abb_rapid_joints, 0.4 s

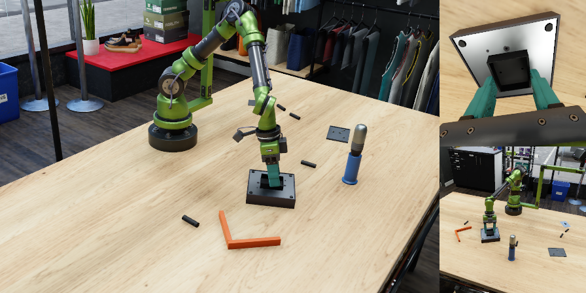R joints -32 38 -53 112 42 53 -98, 433 -46 57, 22 9 -97, -50 86 -4, 55. Camera 931 -1024 732, -51 72 -48, 80 60 5
MoveAbsJ [-32.1,38.1,-52.8,111.6,42.3,53.5,-97.8], vmax, fine, tool0;
g_MoveTo 54.7;

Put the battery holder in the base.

MoveAbsJ [-29.8,38.3,-51.8,112.2,45.9,54.8,-102.5], vmax, fine, tool0;
g_MoveTo 44.7;
